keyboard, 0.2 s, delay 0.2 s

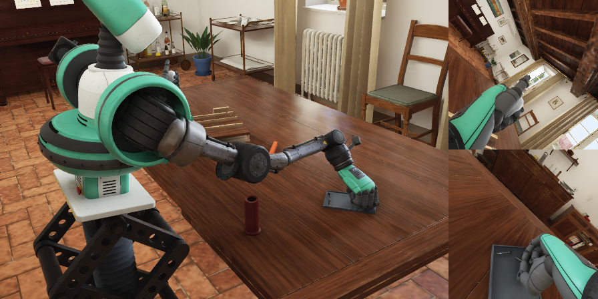R 375 709 1097, 4 100 -4, 64 -6 -77, 0, tips 18 40 105, 19 53 106, 7 44 70, -10 41 62, -21 39 56. L -181 442 1723, 91 -24 34, 37 11 -92, 0, tips 69 -94 79, 21 -35 77, 5 -29 66, -11 -27 62, -26 -32 68. Base. Camera 706, -2 41 91, 100 4 0

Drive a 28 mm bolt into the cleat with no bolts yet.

R> r8 L> r7
